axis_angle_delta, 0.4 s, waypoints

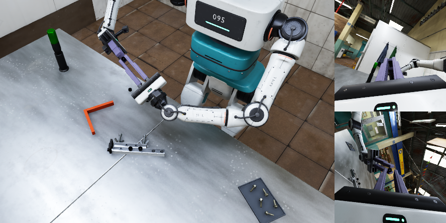R 401 -261 1014, 48 84 26, 32 -44 84, 26. L 419 -224 1024, -12 -90 41, -81 32 48, 16. Base. Camera 1000 405 1723, -52 -38 -76, -60 80 1

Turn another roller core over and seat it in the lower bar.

right position: 0.5 1.5 0.3
left position: 0.0 0.0 0.0; gripper: 1.0
base: 0.0 0.0 0.0
